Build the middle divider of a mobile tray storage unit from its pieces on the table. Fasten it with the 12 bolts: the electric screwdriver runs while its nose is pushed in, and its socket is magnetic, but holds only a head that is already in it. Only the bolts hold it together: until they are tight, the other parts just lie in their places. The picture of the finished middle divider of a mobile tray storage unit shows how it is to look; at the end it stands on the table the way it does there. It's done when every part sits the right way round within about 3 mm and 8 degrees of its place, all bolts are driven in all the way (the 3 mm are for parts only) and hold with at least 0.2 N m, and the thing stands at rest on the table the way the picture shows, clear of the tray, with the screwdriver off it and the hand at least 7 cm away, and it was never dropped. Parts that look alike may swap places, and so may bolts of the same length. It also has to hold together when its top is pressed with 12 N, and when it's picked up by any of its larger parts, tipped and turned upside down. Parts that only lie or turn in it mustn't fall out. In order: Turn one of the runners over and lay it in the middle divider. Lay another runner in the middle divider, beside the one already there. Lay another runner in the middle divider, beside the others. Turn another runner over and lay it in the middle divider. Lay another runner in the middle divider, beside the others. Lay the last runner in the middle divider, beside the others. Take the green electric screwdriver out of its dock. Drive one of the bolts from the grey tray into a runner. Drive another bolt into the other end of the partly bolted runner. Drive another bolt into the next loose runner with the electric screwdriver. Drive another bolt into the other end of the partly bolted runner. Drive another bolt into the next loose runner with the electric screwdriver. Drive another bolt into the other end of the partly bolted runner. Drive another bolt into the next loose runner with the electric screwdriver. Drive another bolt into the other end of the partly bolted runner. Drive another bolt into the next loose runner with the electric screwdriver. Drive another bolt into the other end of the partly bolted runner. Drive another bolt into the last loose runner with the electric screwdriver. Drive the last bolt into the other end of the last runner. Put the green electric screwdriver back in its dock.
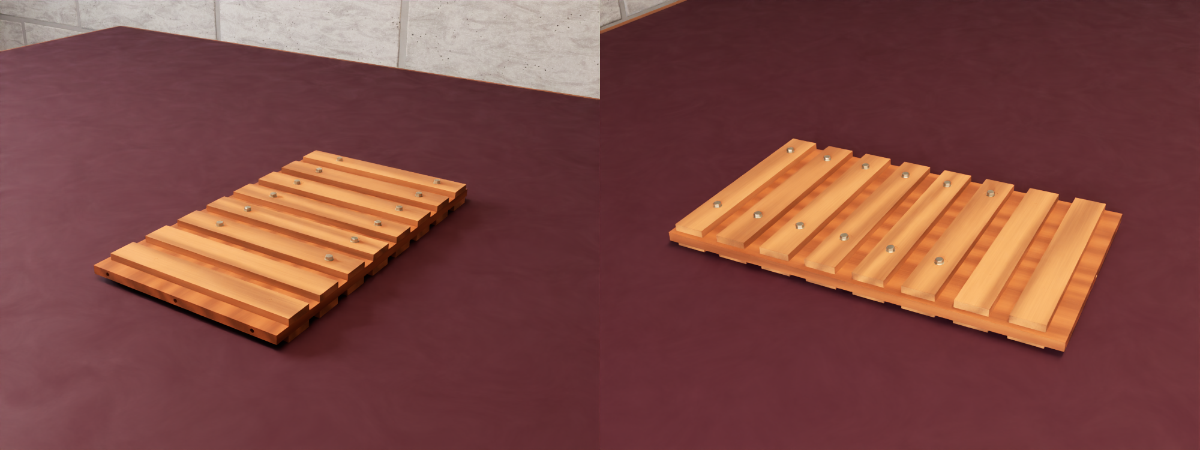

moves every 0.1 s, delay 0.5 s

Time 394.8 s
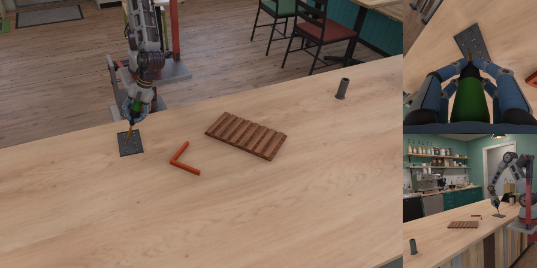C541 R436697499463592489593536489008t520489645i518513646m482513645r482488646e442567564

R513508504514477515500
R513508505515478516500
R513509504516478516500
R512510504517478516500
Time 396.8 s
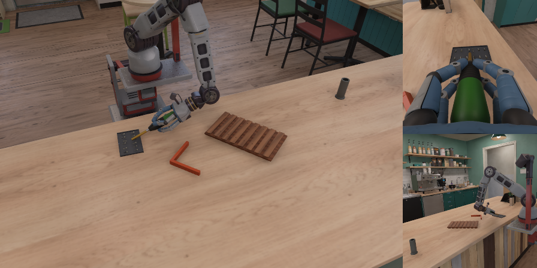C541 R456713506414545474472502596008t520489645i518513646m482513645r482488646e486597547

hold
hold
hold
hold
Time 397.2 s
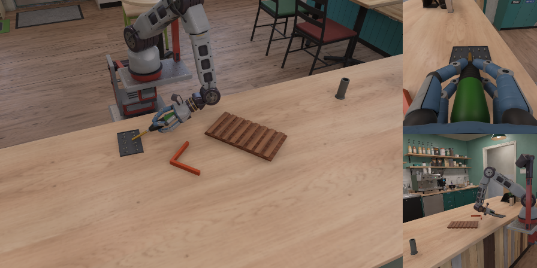C541 R456714506414544474471499596008t520489645i518513646m482513645r482488646e487598547

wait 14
R499500500
R497500501500499500500
R495501501500497500500
R495501501500497499500
R494500501500497499500
R494500501
R495501500
R496502499500499500500
R496502499
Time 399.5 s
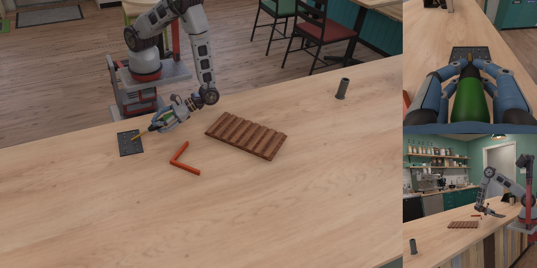C541 R455714506414544472469499595008t520489645i518513646m482513645r482488646e487598547

R497502499
R498502500
R500501500
R500501500
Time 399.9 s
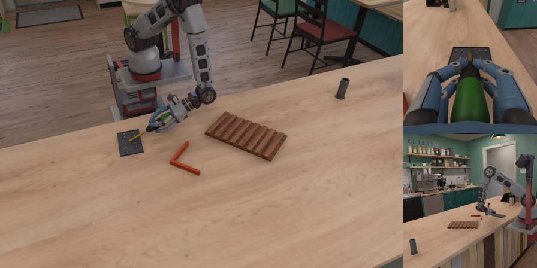C541 R452715506416544470466499594007t520489645i518513646m482513645r482488646e486597547

R500499500
hold
hold
hold
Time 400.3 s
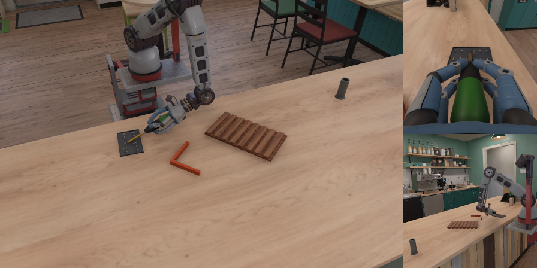C541 R451716506416544469465499594007t520489645i518513646m482513645r482488646e486598546

hold
hold
hold
hold
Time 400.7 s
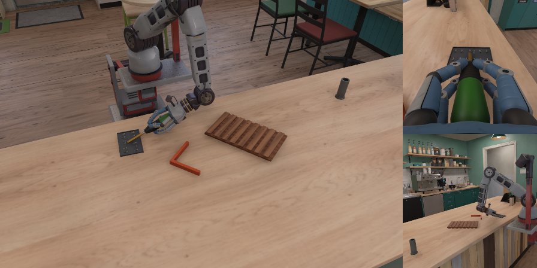C541 R451716506416544469465499594007t520489645i518513646m482513645r482488646e486598546

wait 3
R499498500
R497497500
R495497500501500499500
R494498499
R495498497
R496499496
R496500497
R496501498
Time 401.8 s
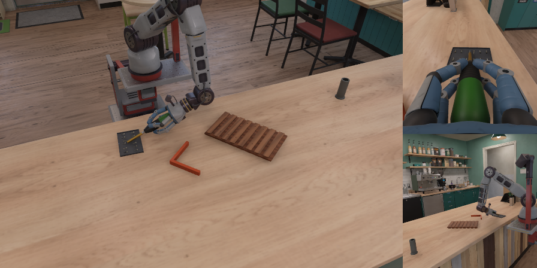C541 R450715506416544469465499594007t520489645i518513646m482513645r482488646e485598546

R497501498
R498501499
hold
R499500500
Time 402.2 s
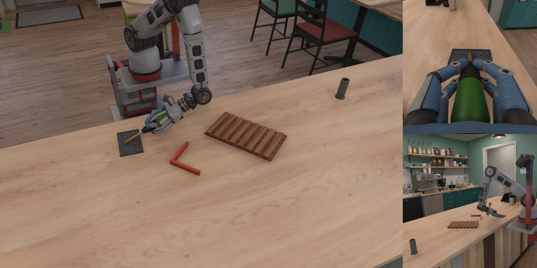C541 R448715505416545470466499594007t520489645i518513646m482513645r482488646e483597545

hold
R499500500
R499499500
R499499500
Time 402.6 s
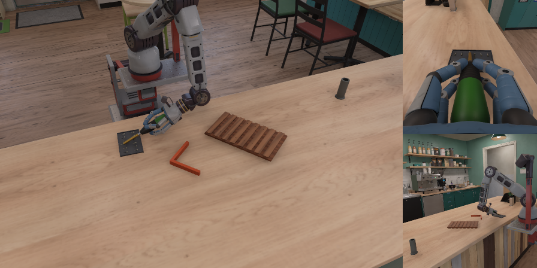C541 R447716504416545470465499594007t520489645i518513646m482513645r482488646e482597544

R499499500
R499500500
R499500500
R499500500
